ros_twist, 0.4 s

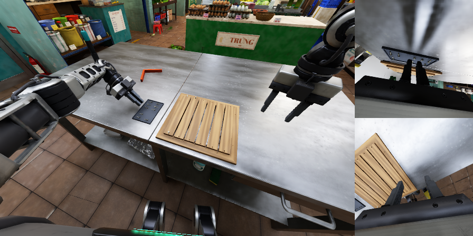R 391 -269 930, 0 0 -100, -57 -82 0, 54. L 555 225 795, -21 -70 -68, 96 -29 0, 12. Base. Head 4 48. Camera 118 6 1187, 66 5 -75, 8 -100 0

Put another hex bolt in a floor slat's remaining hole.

right_twist: {linear: {x: 0.000, y: 0.000, z: 0.000}, angular: {x: 0.00, y: 0.00, z: 0.00}}
right_gripper: {position: 0.054}
left_twist: {linear: {x: -0.011, y: -0.043, z: -0.030}, angular: {x: 0.00, y: 0.00, z: 0.00}}
left_gripper: {position: 0.012}
cmd_vel: {linear: {x: 0.000, y: 0.000}, angular: {z: 0.000}}
head: {pan: 0.00, tilt: 0.00}
